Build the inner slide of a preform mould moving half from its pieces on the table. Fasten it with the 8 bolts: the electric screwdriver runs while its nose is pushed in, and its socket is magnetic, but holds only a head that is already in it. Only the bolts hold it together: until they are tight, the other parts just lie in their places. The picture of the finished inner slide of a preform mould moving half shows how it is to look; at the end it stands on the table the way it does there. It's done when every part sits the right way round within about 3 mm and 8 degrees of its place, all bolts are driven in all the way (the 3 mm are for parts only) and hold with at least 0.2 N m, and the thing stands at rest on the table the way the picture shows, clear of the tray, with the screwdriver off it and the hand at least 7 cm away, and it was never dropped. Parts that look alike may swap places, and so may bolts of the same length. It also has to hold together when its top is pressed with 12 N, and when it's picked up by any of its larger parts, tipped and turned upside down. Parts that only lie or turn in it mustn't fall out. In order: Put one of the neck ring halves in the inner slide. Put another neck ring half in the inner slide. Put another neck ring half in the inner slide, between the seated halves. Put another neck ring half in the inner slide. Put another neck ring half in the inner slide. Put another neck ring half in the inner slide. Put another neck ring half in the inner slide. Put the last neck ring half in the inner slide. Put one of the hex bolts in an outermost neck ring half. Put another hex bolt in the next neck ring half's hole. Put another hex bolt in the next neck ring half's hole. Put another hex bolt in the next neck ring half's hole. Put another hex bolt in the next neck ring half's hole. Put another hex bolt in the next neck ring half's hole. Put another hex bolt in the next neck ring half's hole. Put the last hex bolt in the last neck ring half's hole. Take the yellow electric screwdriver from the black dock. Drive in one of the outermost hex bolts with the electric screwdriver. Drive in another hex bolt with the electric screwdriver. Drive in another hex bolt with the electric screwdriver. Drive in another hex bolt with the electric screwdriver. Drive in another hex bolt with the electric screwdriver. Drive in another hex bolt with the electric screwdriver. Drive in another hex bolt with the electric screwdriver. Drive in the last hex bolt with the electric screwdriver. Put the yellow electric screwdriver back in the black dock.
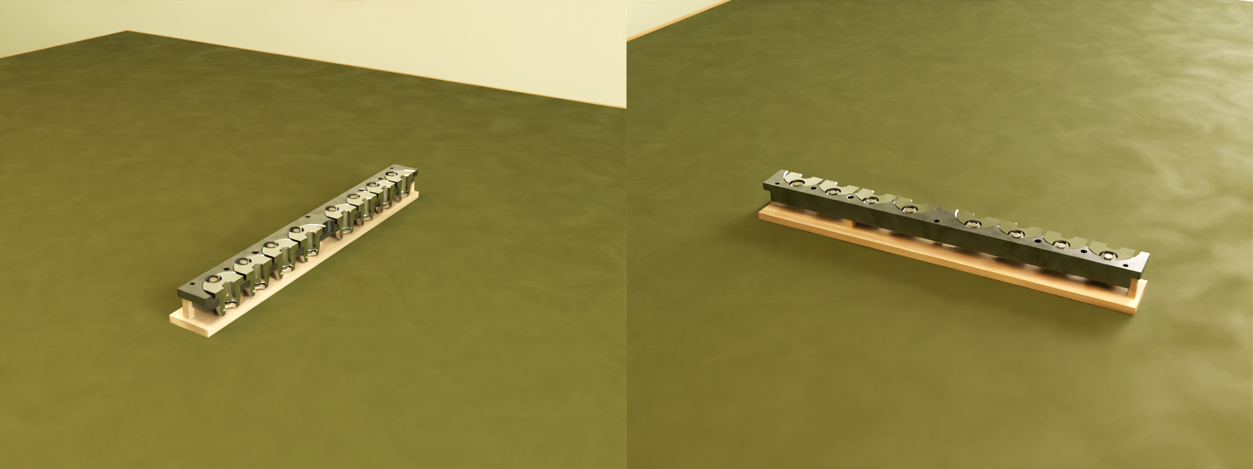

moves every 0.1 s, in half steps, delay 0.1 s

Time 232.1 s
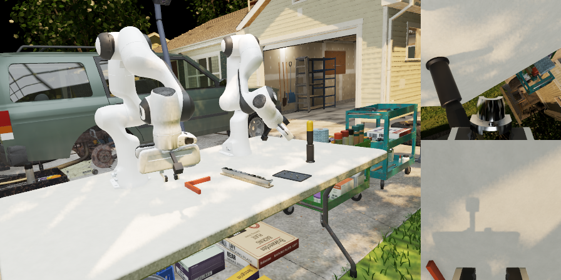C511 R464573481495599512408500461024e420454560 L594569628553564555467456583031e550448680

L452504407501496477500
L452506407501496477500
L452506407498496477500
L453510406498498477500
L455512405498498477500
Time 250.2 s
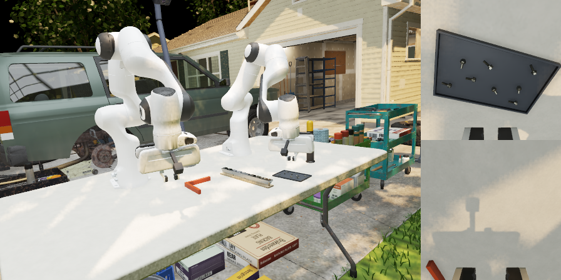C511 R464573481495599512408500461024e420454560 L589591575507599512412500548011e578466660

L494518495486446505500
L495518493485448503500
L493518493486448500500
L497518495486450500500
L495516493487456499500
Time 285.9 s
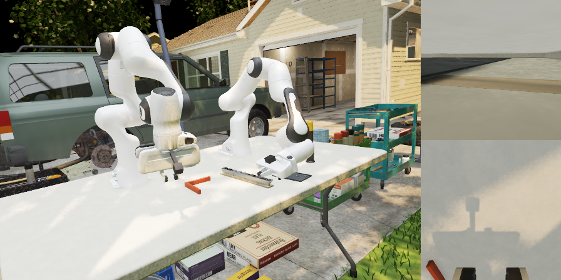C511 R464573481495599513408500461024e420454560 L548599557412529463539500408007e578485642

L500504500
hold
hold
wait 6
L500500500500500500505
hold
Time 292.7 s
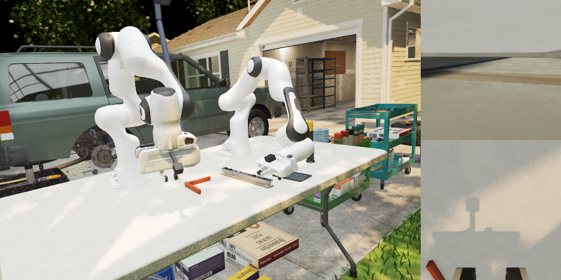C511 R464573481495599513408500461024e420454560 L548597557412529463539500408012e578484642

L521464509508518473500
L531474513511524463500
L535480515512528458500
L541486517511530453500
L549490517507532451500
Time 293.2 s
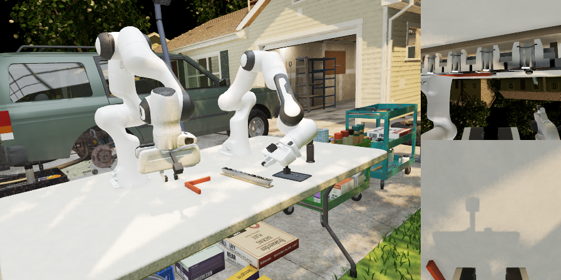C511 R464573481495599513408500461024e420454560 L555589560418553480523499403012e570474647

L551492518504532451500
L555498520504530451500
L558500520502530450500
L559506522497532451500
L561508521495534452500
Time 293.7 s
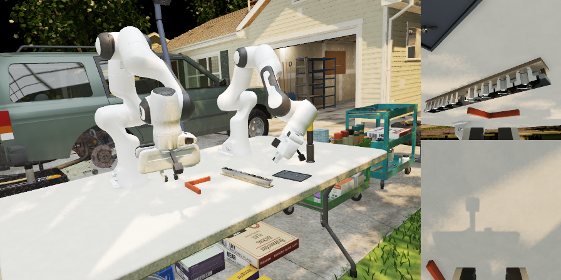C511 R464573481495599513408500461024e420454560 L569588565445584502495499400012e563468649

L560512519491534452500
L560516519489534454500
L554520518488536455500
L549524514486536459500
L540528511486534466500
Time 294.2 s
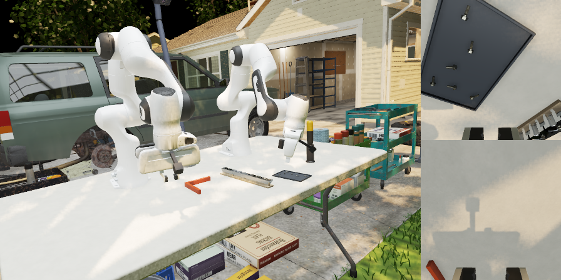C511 R464573481495599513408500461024e420454560 L584591570485599505465499406012e557465651

L533532509488528472500
L522536507491520480500
L515540507494514487500
L508534504
L504528502
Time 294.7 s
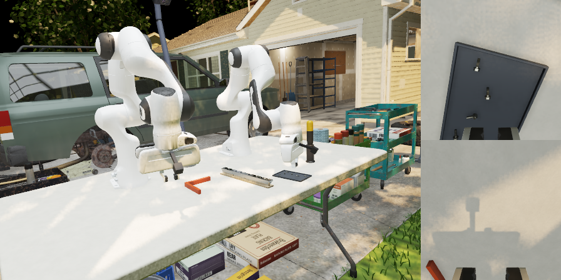C511 R464573481495599513408500461024e420454560 L592599572506600496445500417012e556467648

hold
hold
hold
L500500500
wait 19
L500502500
L501508502
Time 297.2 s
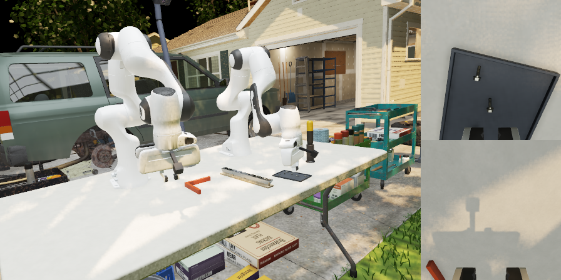C511 R464573481495599513408500461024e420454560 L592603573507600495444500417012e557469646

L501514502
L500522500500498500500
L497526500
L498522501
L500514500
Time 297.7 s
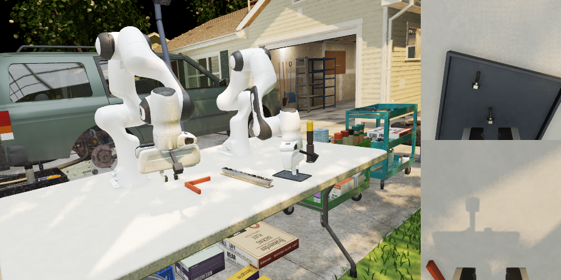C511 R464573481495599512408500461024e420454560 L592607573507600496445500417012e557471644

L500508500
L498506501
L500502500
hold
hold
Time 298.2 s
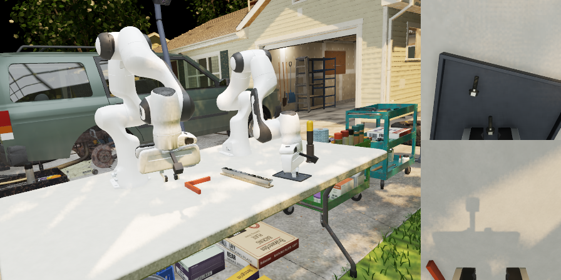C511 R464573481495599513408500461024e420454560 L592609573507600495445500417012e558473643

hold
hold
hold
hold
L500500500500500500497
hold
L500500500500500500497
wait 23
L500488500
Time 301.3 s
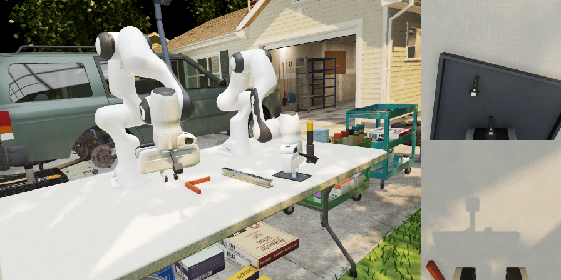C511 R464573481495599513408500461024e420454560 L592609573507600495445500417006e558473643

L500472500
L494450499502496503500
L487436499506490508500
L478422496511480516500
L468418496516470526500
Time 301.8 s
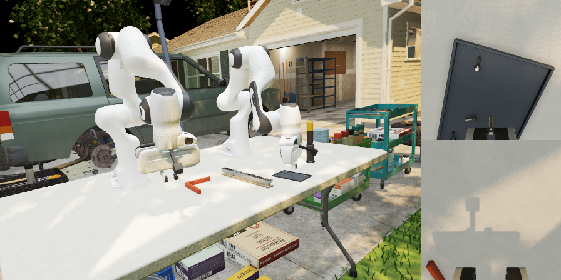C511 R464573481495599513408500461024e420454560 L591598573503600498449500414006e556467648

L458420495519464533500
L453426496518462539500
L448434495517464545500
L445444495513464547500
L442458494510464549500
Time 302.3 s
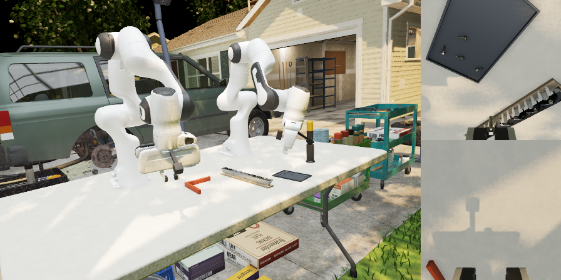C511 R464573481495599513408500461024e420454560 L579579572470595508478502402006e557460657

L441470493507466549500
L440486491503468549500
L441498490500468552500
L445514492495468552500
L449524490492468552500
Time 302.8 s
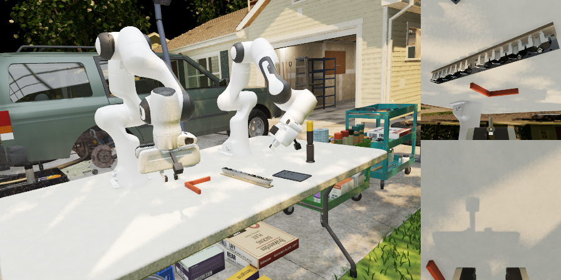C511 R464573481495599512408500461024e420454560 L563574570432574497508502400006e560461657

L451536490490470551500
L457546491488470550500e530536467
L467552494487472544500
L472554495486476536500
L482554495488482525500
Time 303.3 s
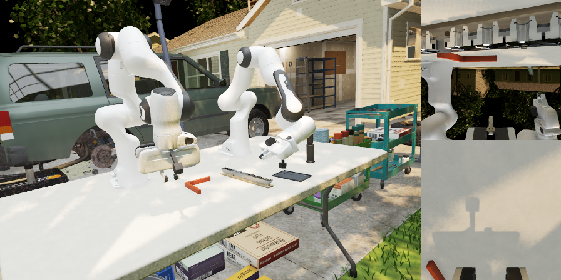C511 R464573481495599512408500461024e420454560 L552585567413539471532500405006e567468651

L489552498493488515500
L494542499496494508500
L498530501
L500516500
hold
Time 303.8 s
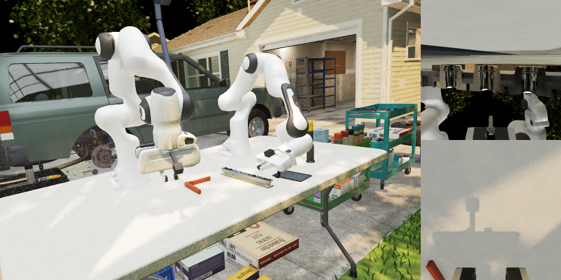C511 R464573481495599512408500461024e420454560 L550595567412529463538499408006e573478645

hold
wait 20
L497500500
L492502496
L480502492
L470502489
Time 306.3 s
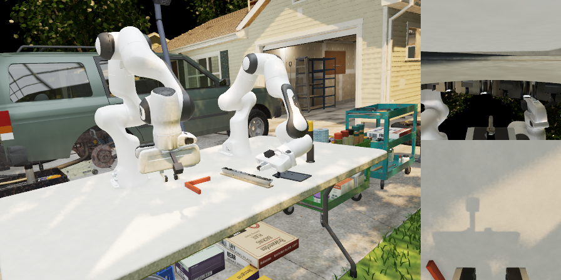C511 R464573481495599513408500461024e420454560 L549596567412529463539499408006e573478644

L470504489
L477512492
L487514495
L494512499
L500508500
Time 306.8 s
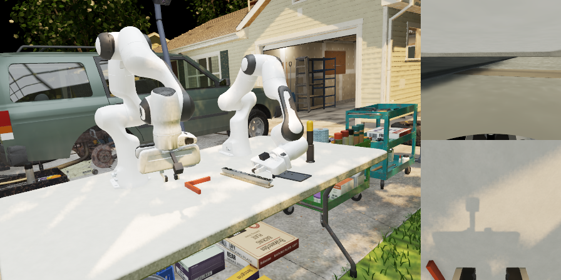C511 R464573481495599513408500461024e420454560 L543598564412529463538499408006e571480642

hold
hold
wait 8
L500502500
L500504500
L500504500
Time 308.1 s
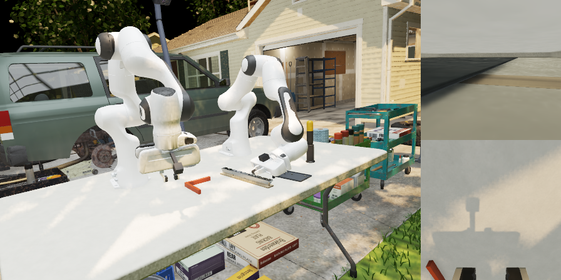C511 R464573481495599513408500461024e420454560 L543599564412529463538499408006e572481641

L500504500
L500506500
hold
hold
hold
